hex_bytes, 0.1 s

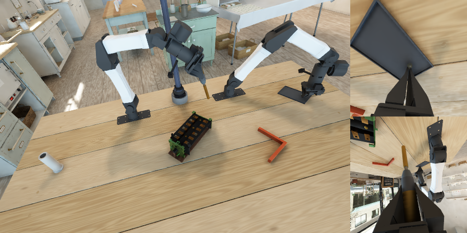R 73 421 675, 80 60 -5, 7 0 100, 30. L 657 666 754, -3 99 -15, 98 0 -19, 3. Camera 682, -8 70 71, 99 11 0

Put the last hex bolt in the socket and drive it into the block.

800800800800800800AAE7FB7EF7EE8117FC7F8FFF
